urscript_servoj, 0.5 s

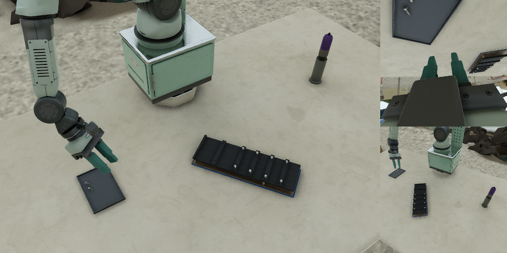R joints 78 54 15 110 40 34 38, 281 -360 92, 45 36 -82, -61 79 1, 30. Camera 944 -500 898, -59 36 -72, 53 85 -1
servoj([1.3698, 0.9419, 0.2677, 1.9137, 0.6901, 0.5981, 0.6645])
rq_move(174)

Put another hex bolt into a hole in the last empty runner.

servoj([1.5557, 1.2530, 0.2650, 1.5009, 0.6281, 1.0193, 0.5592])
